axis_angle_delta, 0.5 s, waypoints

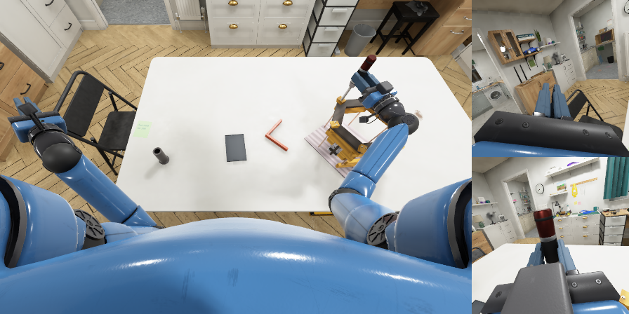R 655 -448 337, 93 36 3, 36 -93 0, 30. L 452 588 416, 71 70 8, 64 -58 -50, 8. Base. Head 0 64. Camera 90 1 826, 44 0 -90, 0 -100 0

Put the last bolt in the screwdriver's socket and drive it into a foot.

right position: 0.1 -0.1 -0.7; rotation: -0.28 0.95 -0.11 0.5; gripper: 0.0
left position: 0.1 -0.1 0.0; rotation: 0.49 0.87 -0.03 0.1; gripper: 0.9
base: 0.0 0.0 0.0
head: 0.2 0.0
